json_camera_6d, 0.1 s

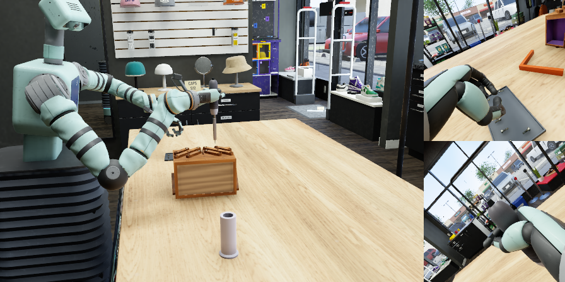R 21 -175 1419, 32 -28 90, 95 7 -31, 0, tips 11 47 97, 17 25 96, 5 35 64. L -159 -16 1766, 13 96 -23, -99 15 6, 0, tips 15 -30 90, 16 -49 92, 5 -37 62. Base. Camera 543, -3 -96 -27
{"right": {"position": [0.021, -0.175, 1.419], "rotation": [-0.027, -0.956, -0.291, 0.948, 0.068, -0.312], "gripper": 0.000, "thumb": [0.011, 0.047, 0.097], "index": [0.017, 0.025, 0.096], "middle": [0.005, 0.035, 0.064]}, "left": {"position": [-0.159, -0.016, 1.766], "rotation": [-0.088, -0.216, -0.972, -0.987, 0.149, 0.056], "gripper": 0.000, "thumb": [0.015, -0.030, 0.090], "index": [0.016, -0.049, 0.092], "middle": [0.005, -0.037, 0.062]}, "base": [0.000, 0.000, 0.000]}

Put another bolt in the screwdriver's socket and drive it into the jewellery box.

{"right": {"position": [0.021, -0.171, 1.421], "rotation": [-0.027, -0.957, -0.288, 0.947, 0.068, -0.313], "gripper": 0.000, "thumb": [0.019, 0.059, 0.091], "index": [0.019, 0.018, 0.091], "middle": [0.005, 0.035, 0.061]}, "left": {"position": [-0.162, 0.002, 1.779], "rotation": [-0.102, -0.071, -0.992, -0.991, 0.098, 0.095], "gripper": 0.000, "thumb": [0.015, -0.031, 0.091], "index": [0.016, -0.049, 0.092], "middle": [0.005, -0.037, 0.062]}, "base": [0.000, 0.000, 0.000]}
